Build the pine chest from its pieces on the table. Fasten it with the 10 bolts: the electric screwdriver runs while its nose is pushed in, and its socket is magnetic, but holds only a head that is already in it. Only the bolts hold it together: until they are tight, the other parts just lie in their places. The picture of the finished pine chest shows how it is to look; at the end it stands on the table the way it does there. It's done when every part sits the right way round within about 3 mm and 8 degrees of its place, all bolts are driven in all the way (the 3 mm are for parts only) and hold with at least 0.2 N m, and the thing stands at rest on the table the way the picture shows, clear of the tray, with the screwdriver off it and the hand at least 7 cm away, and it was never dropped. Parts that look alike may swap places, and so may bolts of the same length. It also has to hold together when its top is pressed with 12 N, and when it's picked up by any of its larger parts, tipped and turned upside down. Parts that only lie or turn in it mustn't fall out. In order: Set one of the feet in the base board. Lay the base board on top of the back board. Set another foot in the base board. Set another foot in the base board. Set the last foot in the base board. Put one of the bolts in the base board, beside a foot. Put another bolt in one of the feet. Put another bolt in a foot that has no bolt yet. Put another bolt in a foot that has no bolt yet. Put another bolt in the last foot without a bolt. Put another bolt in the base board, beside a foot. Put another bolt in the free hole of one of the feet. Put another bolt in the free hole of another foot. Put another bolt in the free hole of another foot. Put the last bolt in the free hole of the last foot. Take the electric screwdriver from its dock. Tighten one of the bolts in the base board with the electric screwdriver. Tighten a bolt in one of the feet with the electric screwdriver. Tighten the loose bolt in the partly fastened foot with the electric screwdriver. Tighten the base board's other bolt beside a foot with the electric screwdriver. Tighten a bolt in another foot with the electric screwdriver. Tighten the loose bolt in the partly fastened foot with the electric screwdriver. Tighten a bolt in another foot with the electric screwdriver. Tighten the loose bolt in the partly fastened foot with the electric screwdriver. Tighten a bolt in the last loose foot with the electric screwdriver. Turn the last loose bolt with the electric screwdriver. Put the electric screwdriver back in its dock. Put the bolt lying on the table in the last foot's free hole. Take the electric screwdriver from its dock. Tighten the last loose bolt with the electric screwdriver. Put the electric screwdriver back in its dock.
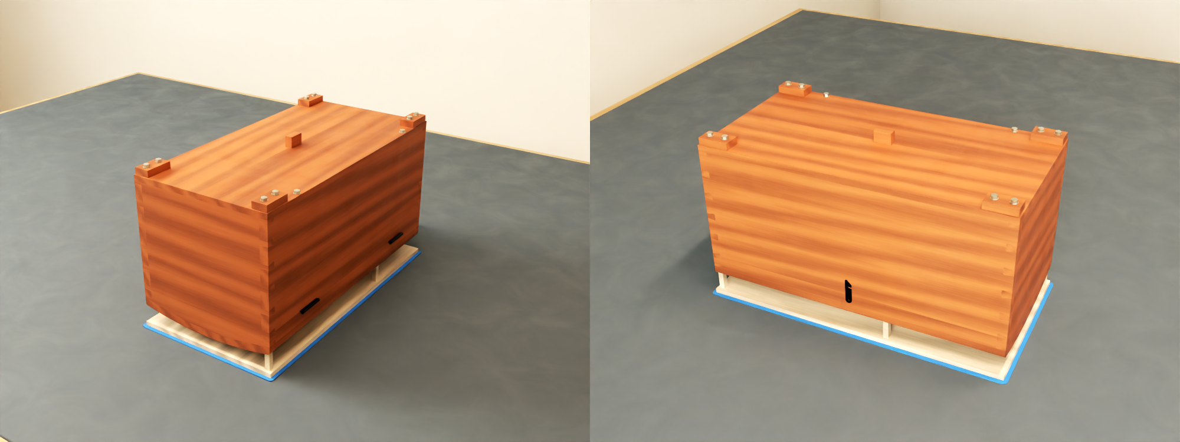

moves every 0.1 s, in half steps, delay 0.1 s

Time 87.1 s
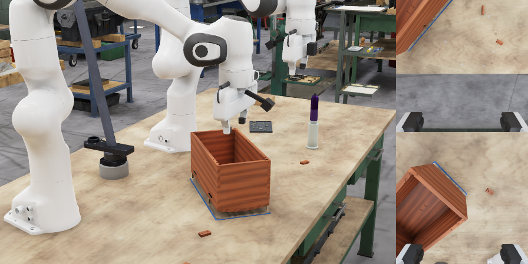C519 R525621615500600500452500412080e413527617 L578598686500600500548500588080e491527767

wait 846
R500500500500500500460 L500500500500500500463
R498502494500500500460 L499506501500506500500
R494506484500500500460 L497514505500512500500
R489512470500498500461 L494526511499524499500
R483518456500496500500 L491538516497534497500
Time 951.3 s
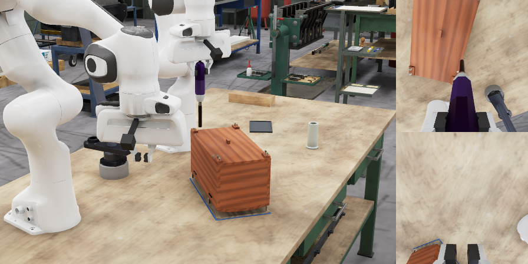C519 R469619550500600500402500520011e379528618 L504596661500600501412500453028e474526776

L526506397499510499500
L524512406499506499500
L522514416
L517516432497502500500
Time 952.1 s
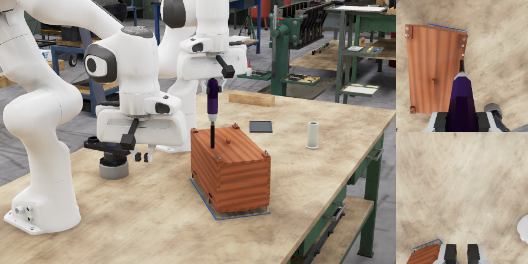C519 R469619550500600500402500520011e379528618 L511602632500600500409500458028e491530749

L500506497
hold
hold
hold
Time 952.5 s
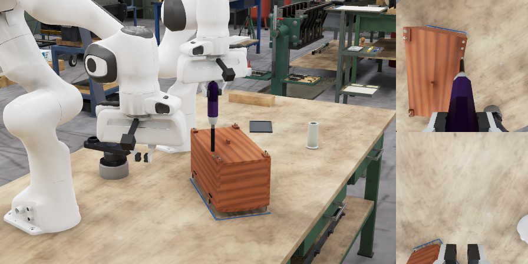C519 R469619550500600500402500520011e379528618 L511603632500600500409500458028e491530749

L500498500
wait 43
L500500497
L502502496
L503504495
L503504495
L502504493
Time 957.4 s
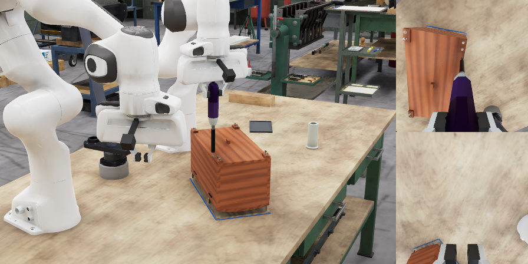C519 R469619550500600500402500520011e379528618 L511604631500600500409500458028e492531748

L500504494
L500506497
L500506500
hold
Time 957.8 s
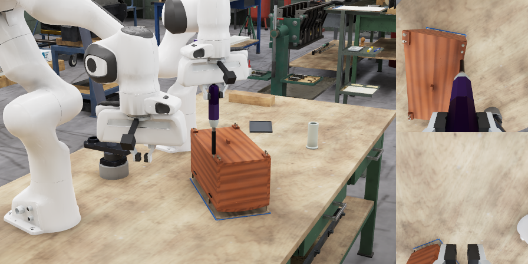C519 R469619550500600500402500520011e379528618 L511605630500600500409500458028e492531747

L500502500
hold
hold
L500498500
